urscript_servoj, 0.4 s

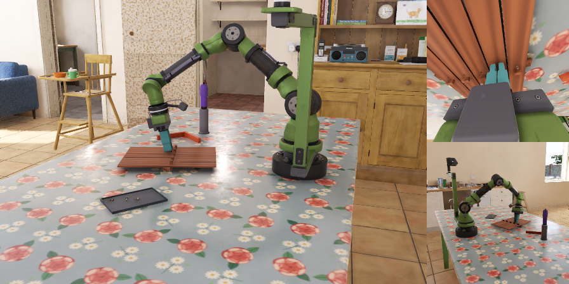R joints 17 48 32 85 -51 79 -21, 451 18 37, -19 -7 -98, 35 -94 0, 6. Camera -163 1224 426, 33 -90 -27, -94 -35 0
servoj([0.3023, 0.8370, 0.5634, 1.4835, -0.8870, 1.3818, -0.3595])
rq_move(238)

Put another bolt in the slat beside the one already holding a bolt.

servoj([0.3083, 0.8331, 0.5646, 1.4956, -0.8843, 1.3703, -0.3558])
rq_move(239)
